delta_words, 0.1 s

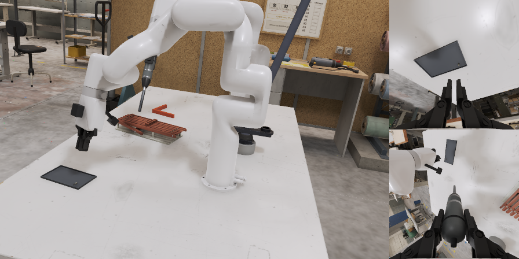R -145 238 1358, -7 76 -65, 8 65 75, 35. L -308 462 1036, -16 96 -23, 71 -5 -70, 8. Camera 593, 4 35 94, 99 -10 0

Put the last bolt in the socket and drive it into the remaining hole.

R up 1 tipaway 0 close 15 L right 2 down 5 near 6 ccw 8 tipleft 1 open 1
